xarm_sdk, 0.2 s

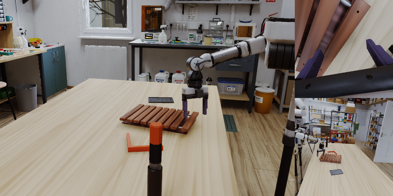R 501 -251 63, -7 11 -99, -86 -52 0, 90. Base. Camera 533 957 494, 15 -94 -29, -99 -16 1
arm.set_servo_cartesian([501.2, -250.9, 63.0, -179.9, 7.6, -59.0])
arm.set_gripper_position(693)
base.move(0.0, 0.0, 0.0)

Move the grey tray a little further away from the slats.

arm.set_servo_cartesian([500.6, -245.6, 63.0, -179.6, 6.1, -49.4])
base.move(0.0, 0.1, 0.0)
